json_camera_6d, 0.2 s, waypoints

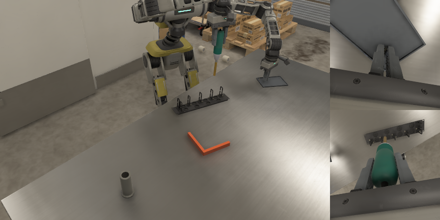R 229 -292 1152, 1 79 62, -91 26 -32, 36. L 572 -178 1534, -1 79 62, -73 42 -54, 6. Base. Camera 1590, 0 -78 -62
{"right": {"position": [0.229, -0.292, 1.152], "rotation": [0.407, 0.563, -0.719, -0.913, 0.257, -0.316], "gripper": 0.036}, "left": {"position": [0.572, -0.178, 1.534], "rotation": [0.688, 0.451, -0.569, -0.726, 0.422, -0.543], "gripper": 0.006}, "base": [0.000, 0.000, 0.000]}

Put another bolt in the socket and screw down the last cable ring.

{"right": {"position": [0.229, -0.293, 1.151], "rotation": [0.407, 0.563, -0.720, -0.913, 0.257, -0.316], "gripper": 0.026}, "left": {"position": [0.572, -0.176, 1.536], "rotation": [0.688, 0.451, -0.568, -0.725, 0.423, -0.543], "gripper": 0.021}, "base": [0.000, 0.000, 0.000]}
